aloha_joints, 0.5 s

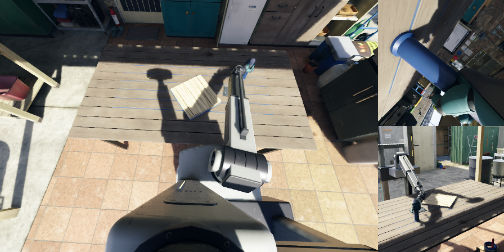R joints 12 68 246 -104 -41 23, 823 -336 117, 2 -99 -10, 100 3 -9, 0, tips 36 62 104, 19 32 74, 5 29 74, -8 26 72, -20 31 73. Torso joints 690. Base. Camera 11 172 884, 36 1 -93, 3 -100 0
[0.211, 1.195, 0.246, -1.807, -0.709, 0.409, 0.00, 0.036, 0.062, 0.104, 0.019, 0.032, 0.074, 0.005, 0.029, 0.074, -0.008, 0.026, 0.072, -0.020, 0.031, 0.073, 0.690, 0.000, 0.000, 0.000]

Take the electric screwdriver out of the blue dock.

[0.210, 1.191, 0.244, -1.824, -0.703, 0.429, 0.00, 0.035, 0.064, 0.102, 0.019, 0.030, 0.065, 0.005, 0.029, 0.075, -0.008, 0.028, 0.059, -0.016, 0.028, 0.049, 0.690, 0.000, 0.000, 0.000]
